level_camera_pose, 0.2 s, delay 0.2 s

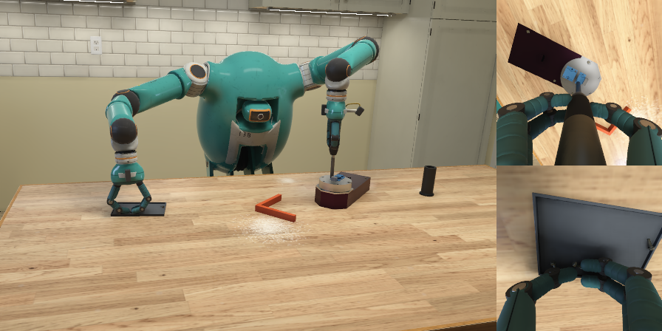R -311 524 1278, 8 99 -11, 96 -5 27, 4, tips 0 -12 130, 12 10 130, -12 9 130. L 273 352 1440, 3 100 0, -14 0 -99, 19, tips 0 20 129, 12 -17 129, -12 -15 129. Base. Camera 527, 1 28 96, 100 -4 0
R422631570508599489596495527004t500500500i500500500m500500500 L568588610503600500486500401019t500500500i500500500m500500500 B500500500

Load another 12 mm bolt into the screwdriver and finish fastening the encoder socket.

R422631570508599489596495528000t500506499i500495500m500496501 L569590610503600501486501401004t500486492i500512495m500508498
